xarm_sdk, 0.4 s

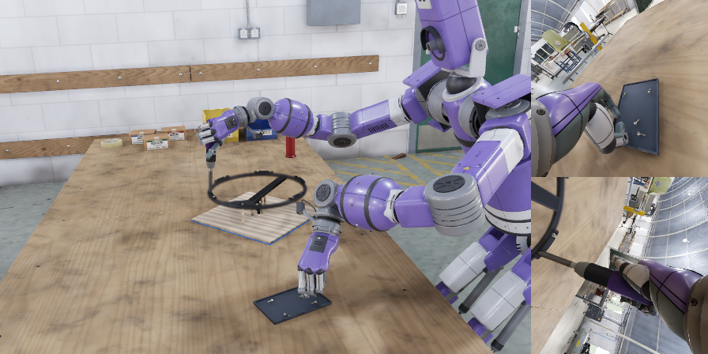R 782 -278 262, 90 -31 -30, 32 95 0, 0, tips 66 95 79, 21 40 86, 5 32 75, -11 25 58. L 547 242 22, 0 1 -100, -56 -83 0, 4, tips 18 -33 106, 18 -60 108, 6 -44 74, -10 -41 66. Base. Camera 765 1236 646, -12 -94 -32, -99 14 -4
right.set_servo_cartesian([781.8, -278.1, 262.4, -180.0, 72.3, 161.2])
right.set_gripper_position(0)
right.move_thumb(65.9, 95.5, 78.7)
right.move_index(21.0, 39.5, 86.2)
right.move_middle(5.0, 31.8, 74.7)
right.move_ring(-10.9, 25.3, 58.0)
left.set_servo_cartesian([547.0, 241.7, 21.9, -179.8, 0.3, -33.9])
left.set_gripper_position(32)
left.move_thumb(18.0, -33.2, 106.0)
left.move_index(18.3, -60.1, 107.9)
left.move_middle(6.2, -43.6, 74.2)
left.move_ring(-10.3, -40.5, 66.0)
base.move(0.0, 0.0, 0.0)

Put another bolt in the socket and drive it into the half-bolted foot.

right.set_servo_cartesian([785.6, -278.4, 256.8, -178.6, 71.9, 162.6])
right.move_thumb(64.0, 95.7, 79.8)
right.move_index(21.1, 39.1, 78.6)
right.move_middle(5.5, 34.4, 65.8)
right.move_ring(-11.0, 29.8, 52.6)
left.set_servo_cartesian([547.4, 241.6, 21.4, -179.8, 0.3, -33.9])
left.set_gripper_position(35)
left.move_thumb(18.0, -32.4, 106.2)
left.move_index(18.2, -60.7, 107.7)
left.move_middle(6.7, -43.1, 73.8)
left.move_ring(-10.3, -40.8, 65.6)
base.move(0.2, 0.1, 0.0)
